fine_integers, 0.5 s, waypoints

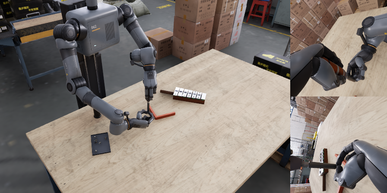R 546 -75 90, -31 95 8, 82 31 -47, 0, tips 18 40 107, 24 53 109, 6 45 66, -13 42 59. L 549 -82 214, -4 2 -100, -76 65 4, 21, tips 17 -27 123, 25 -63 125, 6 -65 124, -14 -43 56. Base. Camera 1245 -891 991, -53 60 -59, 75 66 -1
54637,-7513,9009,-11634,-9788,-6085,0,1804,3993,10707,2449,5321,10875,560,4484,6587,-1346,4220,5851,54864,-8225,21361,13030,-28305,-479,2071,1664,-2707,12316,2497,-6310,12454,560,-6545,12440,-1355,-4274,5623,0,0,0

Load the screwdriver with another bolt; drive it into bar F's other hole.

54701,-7725,8133,-11637,-9794,-6085,0,1804,4192,10708,2448,5009,10670,560,4384,6687,-1346,4120,5951,54854,-8229,21419,13037,-28324,-473,609,2001,-5911,11022,2497,-4909,11956,460,-4937,11736,-1338,-4229,5629,-2,1,2
